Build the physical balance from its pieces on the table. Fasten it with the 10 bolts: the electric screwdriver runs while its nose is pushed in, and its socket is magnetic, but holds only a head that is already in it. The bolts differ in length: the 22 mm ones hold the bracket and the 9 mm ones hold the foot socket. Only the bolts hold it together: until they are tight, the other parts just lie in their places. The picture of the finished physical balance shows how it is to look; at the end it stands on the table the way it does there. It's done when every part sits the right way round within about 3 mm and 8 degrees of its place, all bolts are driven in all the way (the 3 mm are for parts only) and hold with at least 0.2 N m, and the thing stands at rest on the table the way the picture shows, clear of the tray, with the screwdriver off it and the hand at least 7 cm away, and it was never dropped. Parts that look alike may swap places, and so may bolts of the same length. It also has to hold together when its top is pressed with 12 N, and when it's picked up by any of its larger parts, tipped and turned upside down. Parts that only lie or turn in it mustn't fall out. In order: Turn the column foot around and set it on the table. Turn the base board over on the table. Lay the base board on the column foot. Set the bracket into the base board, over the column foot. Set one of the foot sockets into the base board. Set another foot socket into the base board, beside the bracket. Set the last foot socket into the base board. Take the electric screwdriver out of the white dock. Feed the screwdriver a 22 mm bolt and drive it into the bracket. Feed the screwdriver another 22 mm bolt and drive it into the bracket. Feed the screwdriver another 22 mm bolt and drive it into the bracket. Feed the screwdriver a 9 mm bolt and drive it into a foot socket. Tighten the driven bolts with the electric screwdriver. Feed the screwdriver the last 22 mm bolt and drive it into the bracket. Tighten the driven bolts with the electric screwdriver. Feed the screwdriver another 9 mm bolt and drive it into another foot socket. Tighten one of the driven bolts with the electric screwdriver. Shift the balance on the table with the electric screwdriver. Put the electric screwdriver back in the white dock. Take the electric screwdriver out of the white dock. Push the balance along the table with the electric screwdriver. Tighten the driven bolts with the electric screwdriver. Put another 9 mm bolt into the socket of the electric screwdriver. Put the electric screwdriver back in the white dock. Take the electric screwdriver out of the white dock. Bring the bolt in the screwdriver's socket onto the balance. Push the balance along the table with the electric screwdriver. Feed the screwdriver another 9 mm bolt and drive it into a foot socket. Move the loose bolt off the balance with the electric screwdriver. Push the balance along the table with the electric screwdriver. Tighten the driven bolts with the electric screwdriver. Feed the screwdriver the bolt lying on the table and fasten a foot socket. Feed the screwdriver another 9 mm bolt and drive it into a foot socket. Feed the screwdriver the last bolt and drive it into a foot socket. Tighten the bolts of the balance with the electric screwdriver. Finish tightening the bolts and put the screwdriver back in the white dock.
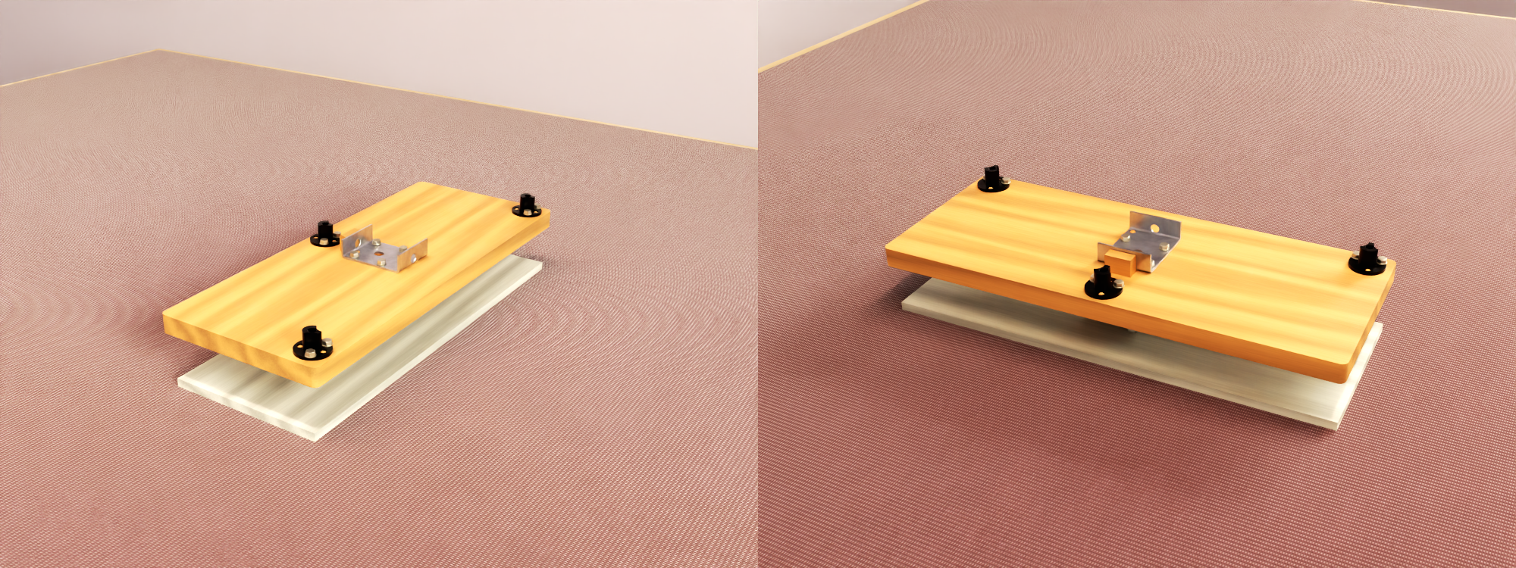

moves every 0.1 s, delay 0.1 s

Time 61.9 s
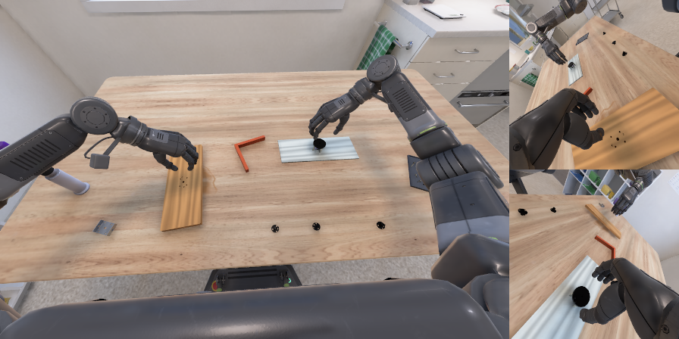C558 R566612359499600500403499477067t515506624i521588626m504587625r488588622l473587610e605574295 L447607321500600500401500485030t515475624i521431625m504430625r488429622l472427609e372567262 E497553

hold
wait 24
L502501499500500503500
L504502499499500506500
L508504500498500511500
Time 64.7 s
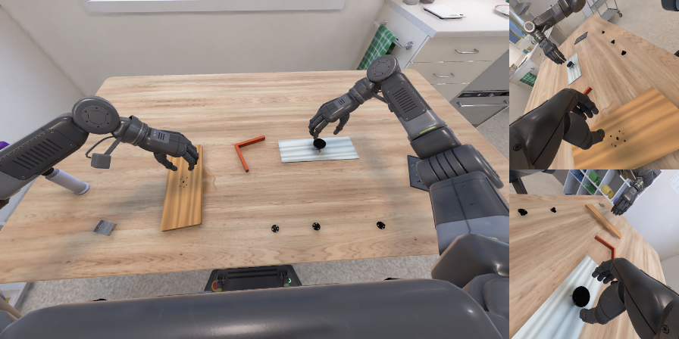C558 R566612359499600500403499477067t515506624i521588626m504587625r488588622l473587610e605574295 L447607321497600500401497486031t515476625i521430625m504430625r488429622l472427609e373567263 E497553

L511507500498499517500
L515509499497500522500
L517511498496500525500
L517511498496500526500
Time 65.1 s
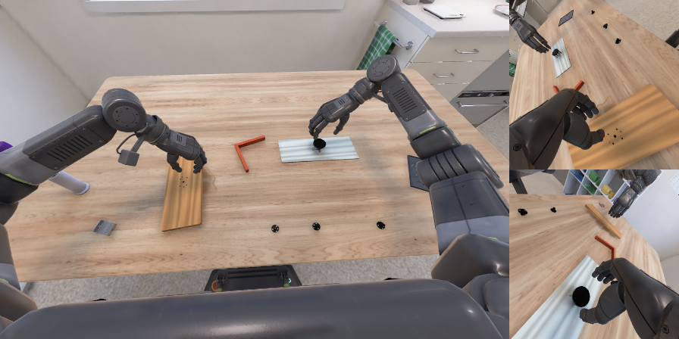C558 R566612359499600500403499477067t515506624i521588626m504587625r488588622l473587610e605574295 L452611321469595495406468486031t515476625i521430625m504430625r488429622l472427609e382568278 E497553

L516511499497499526500
L516511499497500526500
L515513500497500525500e543497536
L513515500497500521500
